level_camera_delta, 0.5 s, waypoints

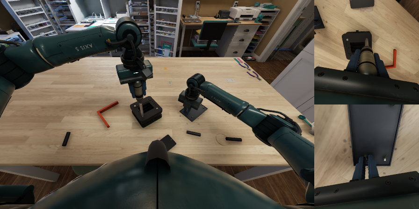R 170 504 397, 0 100 0, 80 0 -60, 9. L -73 298 328, 1 100 0, -94 0 -34, 33. Base. Head 0 48. Camera 1281, 0 74 67, 100 0 0

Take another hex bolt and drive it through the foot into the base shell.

R500503499500500500492 L500500500500500500467 B500500500 E500500
